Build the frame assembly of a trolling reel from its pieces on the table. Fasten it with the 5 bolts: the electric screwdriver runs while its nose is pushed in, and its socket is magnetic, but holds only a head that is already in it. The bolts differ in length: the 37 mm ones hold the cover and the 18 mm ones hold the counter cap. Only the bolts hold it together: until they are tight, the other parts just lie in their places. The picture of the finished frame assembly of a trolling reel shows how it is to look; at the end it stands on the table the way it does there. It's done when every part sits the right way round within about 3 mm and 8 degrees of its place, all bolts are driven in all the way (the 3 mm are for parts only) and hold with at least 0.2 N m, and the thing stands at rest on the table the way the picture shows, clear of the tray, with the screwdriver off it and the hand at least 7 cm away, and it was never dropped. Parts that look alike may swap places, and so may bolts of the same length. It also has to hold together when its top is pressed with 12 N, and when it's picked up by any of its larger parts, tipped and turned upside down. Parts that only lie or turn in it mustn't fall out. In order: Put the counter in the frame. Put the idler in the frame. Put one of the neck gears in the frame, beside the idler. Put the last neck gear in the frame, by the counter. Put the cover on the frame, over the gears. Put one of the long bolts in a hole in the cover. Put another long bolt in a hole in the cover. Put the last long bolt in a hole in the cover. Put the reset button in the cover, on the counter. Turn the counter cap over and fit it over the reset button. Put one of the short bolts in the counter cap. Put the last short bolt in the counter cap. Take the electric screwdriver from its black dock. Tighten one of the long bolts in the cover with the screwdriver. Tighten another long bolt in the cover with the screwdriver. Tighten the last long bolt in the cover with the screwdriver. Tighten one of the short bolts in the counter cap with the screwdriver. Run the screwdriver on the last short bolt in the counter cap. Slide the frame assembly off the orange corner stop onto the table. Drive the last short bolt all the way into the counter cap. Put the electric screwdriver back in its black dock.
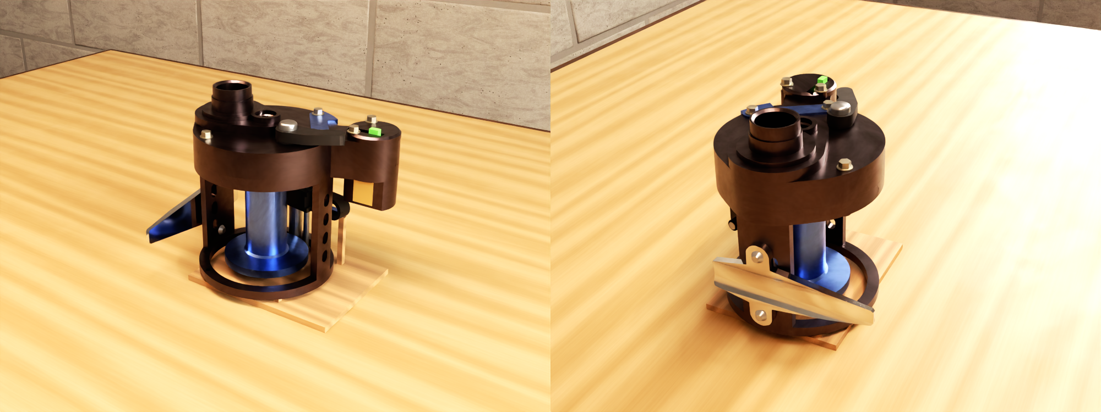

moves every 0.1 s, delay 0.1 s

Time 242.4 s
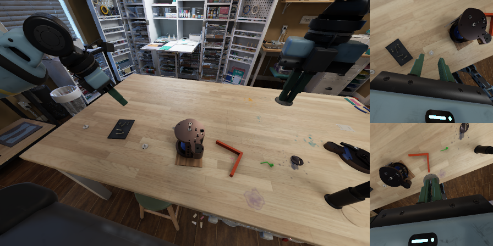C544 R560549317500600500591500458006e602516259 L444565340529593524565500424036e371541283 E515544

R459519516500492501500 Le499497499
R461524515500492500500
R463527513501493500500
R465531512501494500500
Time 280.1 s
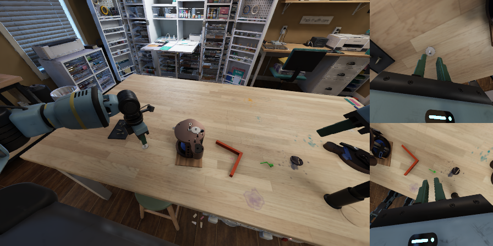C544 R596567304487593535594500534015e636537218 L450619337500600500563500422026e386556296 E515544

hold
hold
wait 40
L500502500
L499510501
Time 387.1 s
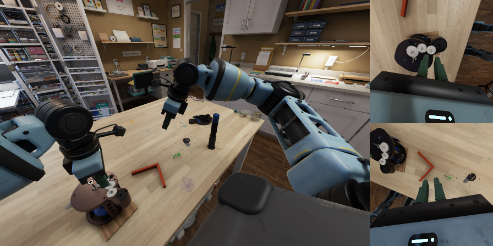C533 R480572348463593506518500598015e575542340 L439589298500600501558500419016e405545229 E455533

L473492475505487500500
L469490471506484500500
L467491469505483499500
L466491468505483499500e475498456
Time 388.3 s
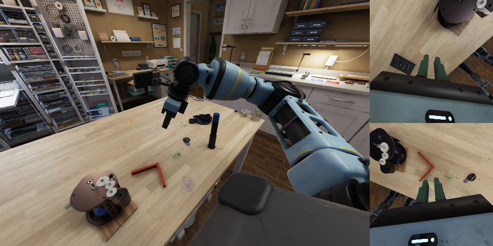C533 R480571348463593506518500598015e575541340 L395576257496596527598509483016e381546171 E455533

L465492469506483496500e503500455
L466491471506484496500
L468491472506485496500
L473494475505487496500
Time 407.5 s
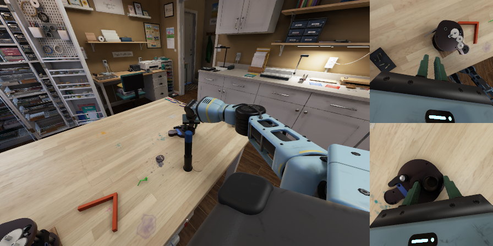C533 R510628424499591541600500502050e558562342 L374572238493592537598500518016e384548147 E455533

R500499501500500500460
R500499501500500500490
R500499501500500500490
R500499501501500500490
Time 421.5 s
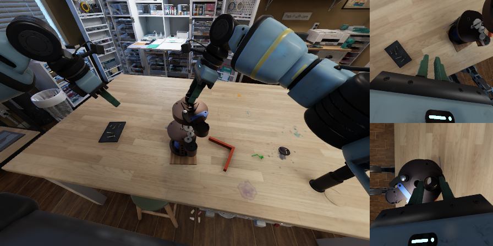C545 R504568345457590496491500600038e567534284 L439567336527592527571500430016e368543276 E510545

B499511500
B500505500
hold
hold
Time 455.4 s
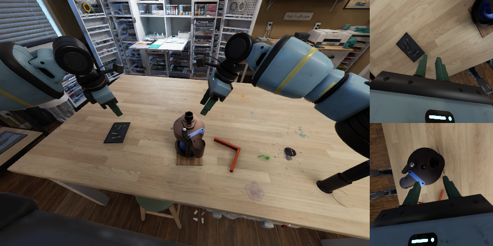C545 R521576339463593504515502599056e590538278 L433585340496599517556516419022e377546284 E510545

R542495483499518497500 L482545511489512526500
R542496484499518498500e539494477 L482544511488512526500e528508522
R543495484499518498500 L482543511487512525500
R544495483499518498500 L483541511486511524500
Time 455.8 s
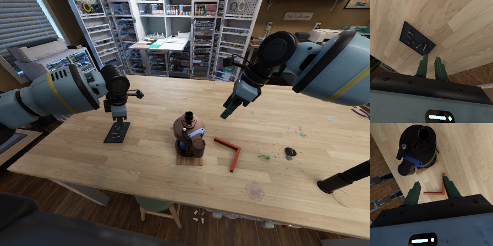C545 R540573332468594513542502591056e608535268 L425604345461592503533517407019e389550293 E510545

R544495482500518499500 L485540511484510523500e539510521
R544494482500518499500 L486537511485509521500e541508520
R545494483500518499500 L489527509489506516500
R544494483501518500500e527497466 L492519506492504511500
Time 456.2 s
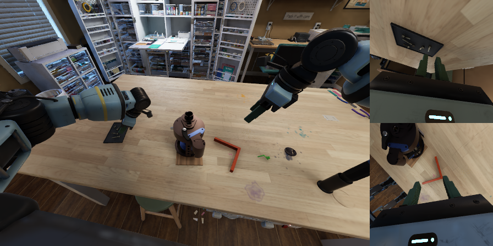C545 R559571324475594521566501575056e622534254 L419619350435575491518503402019e405555301 E510545

R543494483502518501500 L496510503496503506500
R544496482501518501500
R542496483501518500500
R538496484501516501500e516501467
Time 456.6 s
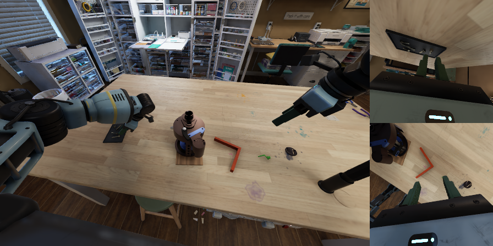C545 R578568316481593530584500554056e633534238 L418621350431571490515501401019e408556302 E510545

R530496488501512501500 Le502498500
R521497492501508500500e507501483
R511498496501505500500
R504502498499502500500
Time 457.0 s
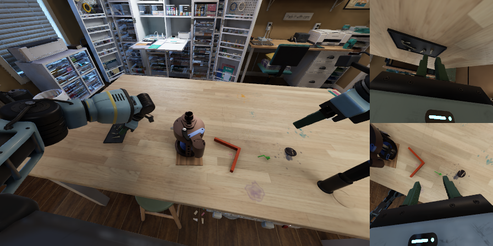C545 R588567311484593534591500542056e636534229 L418621350431571490515500401019e408557302 E510545

hold
hold
hold
hold
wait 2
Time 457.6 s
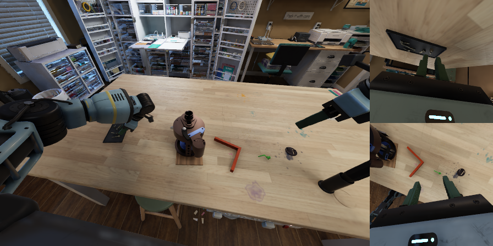C545 R588566312484593534591500542056e636534229 L418621350431572490515501401019e408556302 E510545

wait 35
L498503500
L493509501499499500500
L489513501499498500500
L488513499
L489512498
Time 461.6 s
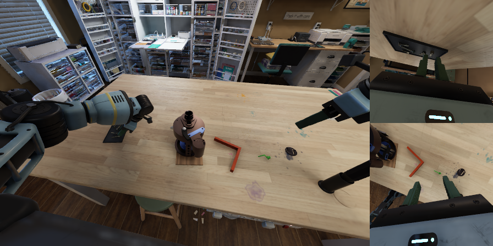C545 R588566312484593534591500542056e636534229 L415625350431572488517500401019e407559301 E510545

R500500500 L490510499
L493507499
L496504499
hold
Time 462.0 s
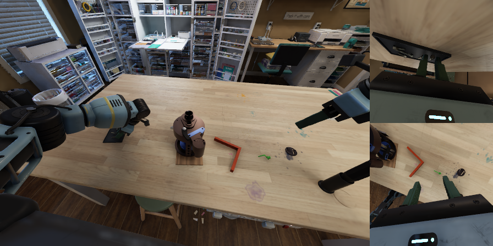C545 R588566312484593534591500542056e636534229 L411628350431572488517500401019e406560300 E510545

L500500500
hold
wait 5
L500500500500500500482
hold
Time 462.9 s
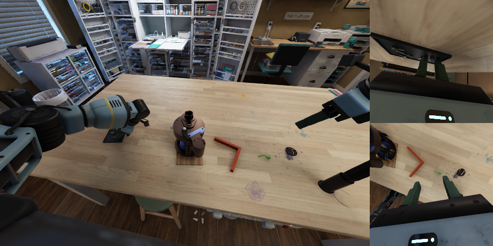C545 R588566312484593534591500542056e636534229 L411629350431572488517500401017e405560300 E510545

L501500500
hold
hold
hold
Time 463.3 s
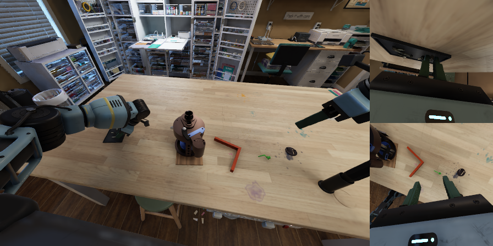C545 R588566312484593534591500542056e636534229 L411629350431572488517500401011e406560300 E510545

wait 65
L500495499
L502485499501500500500
L510477499502499497500
L524473498504498491500
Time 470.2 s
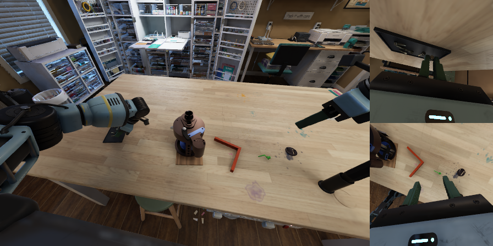C545 R588566312484593534591500542056e636534229 L413623349432573489517501401011e404557300 E510545

L535472497506497486500e493483499
L542474497508496484500
L545476497508496482500
L546477497508496482500
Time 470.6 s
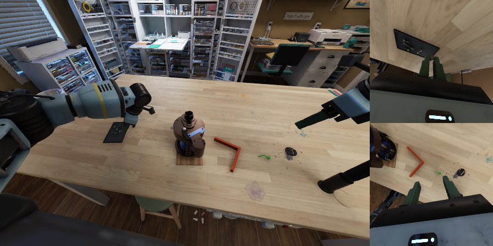C545 R588567312484593534591500542056e636534229 L430612348452588496523508403011e401552300 E510545

L546476498507496481500
L547476496507496481500e499491500
L546476496507496481500
L546476496506495481500
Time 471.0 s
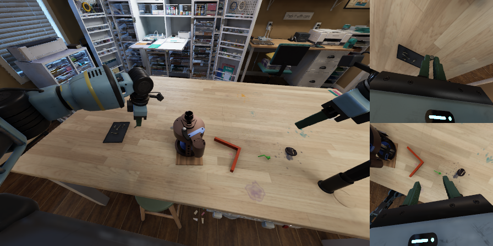C545 R588567312484593534591500542056e636534229 L451601347478597504531511406011e401548300 E510545

L546476496505495481500
L547475496506496481500
L548474497505496480500e504496502
L548473497504495480500
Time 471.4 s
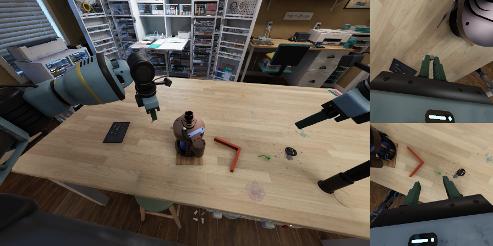C545 R588567312484593534591500542056e636534229 L471590345506599511541508409011e403547301 E510545

L547474498504495481500
L544478497504496481500
L536487497503497484500
L520502499502498491500
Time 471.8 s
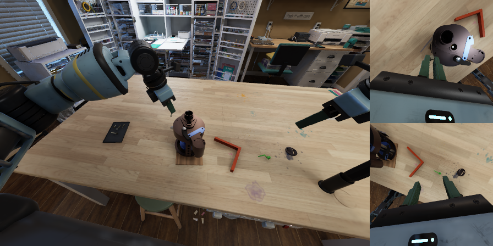C545 R588566312484593534591500542056e636534229 L490580343531593518548501412011e406548302 E510545

L508511499501499496500
L503508499
L500502500
hold
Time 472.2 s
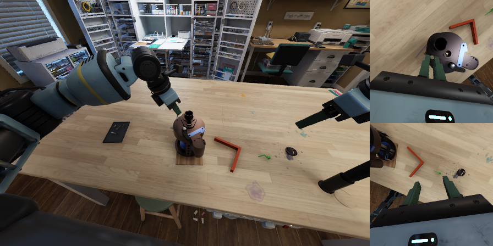C545 R588566312484593534591500542056e636534229 L492583343535592519549500413011e406551302 E510545

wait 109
L500502500501501500500
L500504500502501501500
L501506500
L501506500501500501500
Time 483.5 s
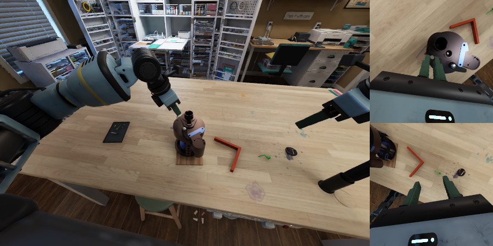C545 R588566312484593534591500542056e636534229 L492584343534592520548502412011e406551302 E510545

L500506499
L500504499
L500502500501501499500
L500502500502501497500
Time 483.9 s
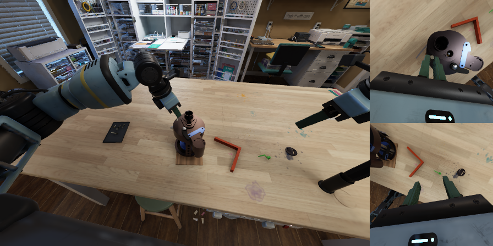C545 R588566312484593534591500542056e636534229 L492586343534592521548503412011e405552301 E510545

L499501499503500494500
L499500499504500493500e485504493
L499500499504500492500
L498500499504500491500
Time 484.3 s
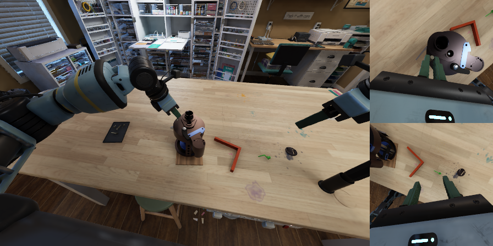C545 R588566312484593534591500542056e636534229 L492587343541587526548504412011e400555299 E510545

L498501499505500491500
L498501499505500492500
L498502499504500492500
L498502499503500493500
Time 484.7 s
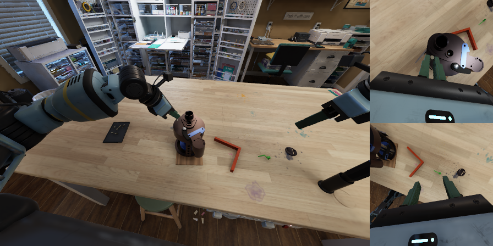C545 R588567312484593534591500542056e636534229 L491587343552579532548503412011e393559295 E510545

L498503499502500496500
L499505500
L500506500
L500505500
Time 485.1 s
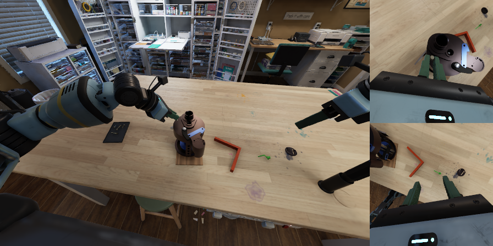C545 R588567312484593534591500542056e636534229 L491589342556576534548503413011e391561293 E510545

L500505500
L500505500
L499506500
L499505500
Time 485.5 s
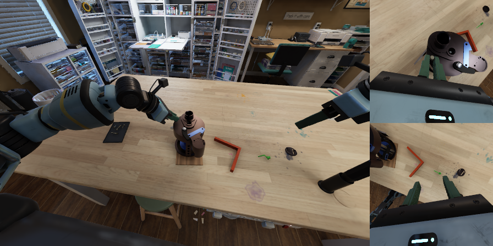C545 R588567312484593534591500542056e636534229 L491591342556576534548503413011e391562293 E510545

L499503500
hold
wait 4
L499500500500500500514
L499500500500500500506
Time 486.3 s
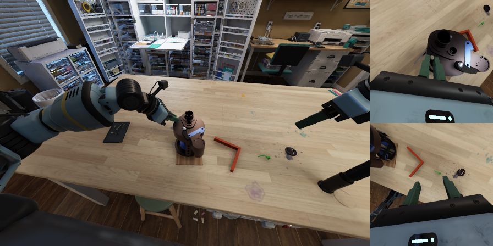C545 R588567312484593534591500542056e636534229 L490592342556575534548503413011e390562292 E510545

hold
hold
hold
hold
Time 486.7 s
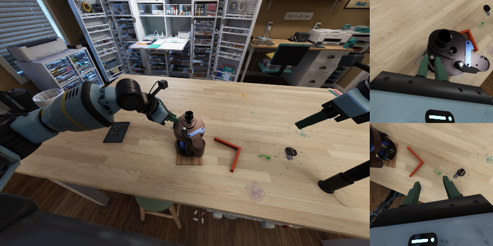C545 R588567312484593534591500542056e636534229 L490592342556575534548503413017e390562292 E510545

L499497498
L496492496
L495484496
L497476497
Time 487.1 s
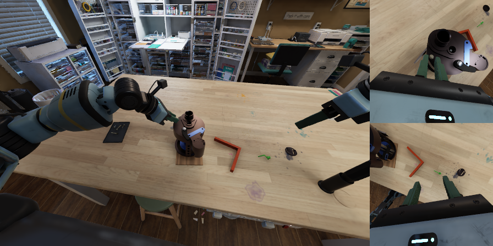C545 R588567312484593534591500542056e636534229 L489590341556575534548503413017e389561292 E510545

L499475499
L500479500e501487503
L500487501
hold
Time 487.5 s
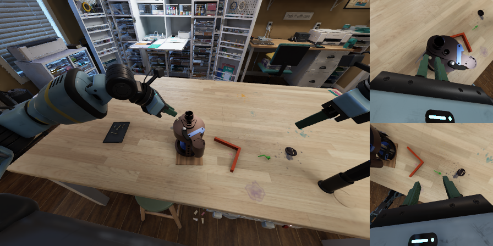C545 R588567312484593534591500542056e636534229 L489580341556575534548503413017e389556293 E510545

hold
hold
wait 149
L499500500500500501500
L492505501501501505500
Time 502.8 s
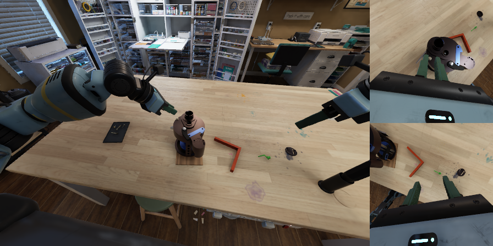C545 R588566312484593534591500542056e636534229 L489579341556576534548503413017e389556293 E510545

L483512503502503511504
L471519505503504518500
L462524507503505523497
L458526508503506526500
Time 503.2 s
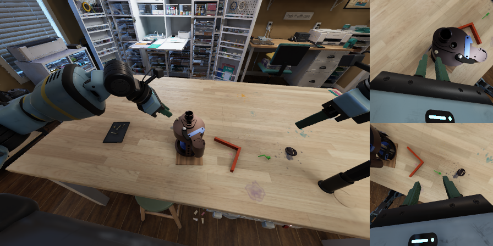C545 R588566312484593534591500542056e636534229 L479586343541584534542515411021e388554292 E510545

L457526507502507527500
L455527507500508528500e500493501
L454527508499508528500
L455525508498507527500
